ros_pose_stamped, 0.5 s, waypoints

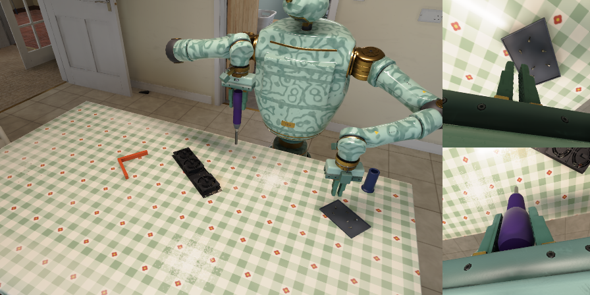R 378 -152 305, 0 0 -100, 1 -100 0, 37. L 462 253 107, -1 0 -100, -28 96 0, 9. Base. Camera 1306 205 821, -74 -34 -58, -42 91 1
right_pose: {position: {x: 0.3783, y: -0.1516, z: 0.3052}, orientation: {x: -1.000, y: -0.004, z: -0.001, w: 0.001}}
right_gripper: {position: 0.0373}
left_pose: {position: {x: 0.4621, y: 0.2531, z: 0.1067}, orientation: {x: 0.141, y: -0.990, z: -0.001, w: 0.004}}
left_gripper: {position: 0.0093}
base: {forward: 0.0000, left: 0.0000, turn_left: 0.000}

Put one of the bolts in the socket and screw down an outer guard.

right_pose: {position: {x: 0.3783, y: -0.1518, z: 0.3064}, orientation: {x: -1.000, y: -0.004, z: -0.001, w: 0.001}}
right_gripper: {position: 0.0273}
left_pose: {position: {x: 0.4684, y: 0.2728, z: 0.0511}, orientation: {x: 0.421, y: -0.907, z: 0.000, w: 0.000}}
left_gripper: {position: 0.0096}
base: {forward: 0.0001, left: -0.0002, turn_left: 0.000}
